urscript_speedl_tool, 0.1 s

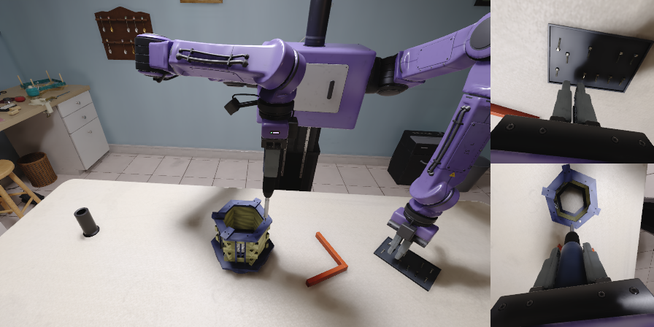R 60 297 436, 0 100 1, 8 -1 100, 35. L 436 574 413, -11 99 -9, 59 0 -80, 9. Base. Camera 620, 1 56 83, 100 -1 0

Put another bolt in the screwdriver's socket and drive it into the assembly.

speedl(in_tool([0.000, 0.000, 0.000, 0.00, 0.00, 0.00]), a=5) # right
rq_move(188) # right
speedl(in_tool([0.007, 0.039, 0.031, 0.04, -0.01, 0.31]), a=5) # left
rq_move(229) # left
set_base([0.000, 0.000, 0.00])
